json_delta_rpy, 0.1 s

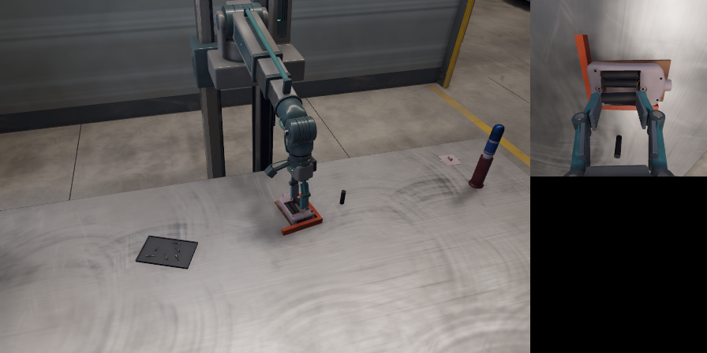R 685 26 68, 9 2 -100, -98 -17 -9, 48. Base. Camera 1572 -325 888, -76 21 -62, 26 97 1

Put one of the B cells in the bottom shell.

{"arm": {"position": {"x": -0.1, "y": 0.0, "z": -2.2}, "grip": 0.40}}
